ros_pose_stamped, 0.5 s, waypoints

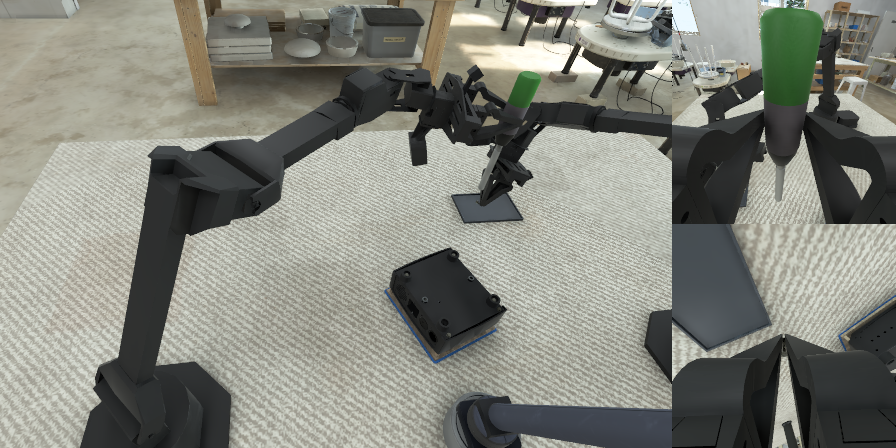R 429 -169 75, -20 34 -92, -93 22 29, 2. L 358 -96 325, -17 -97 -17, -99 17 1, 32. Camera -121 261 625, 67 -13 -73, -14 -99 5
right_pose: {position: {x: 0.4292, y: -0.1685, z: 0.0751}, orientation: {x: -0.592, y: 0.780, z: 0.199, w: 0.022}}
right_gripper: {position: 0.0018}
left_pose: {position: {x: 0.3578, y: -0.0960, z: 0.3247}, orientation: {x: 0.495, y: -0.584, z: 0.413, w: 0.493}}
left_gripper: {position: 0.0316}

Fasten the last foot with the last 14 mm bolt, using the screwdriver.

right_pose: {position: {x: 0.4127, y: -0.1548, z: 0.1020}, orientation: {x: -0.663, y: 0.641, z: 0.374, w: 0.101}}
right_gripper: {position: 0.0000}
left_pose: {position: {x: 0.3578, y: -0.0960, z: 0.3247}, orientation: {x: 0.493, y: -0.583, z: 0.416, w: 0.495}}
left_gripper: {position: 0.0275}
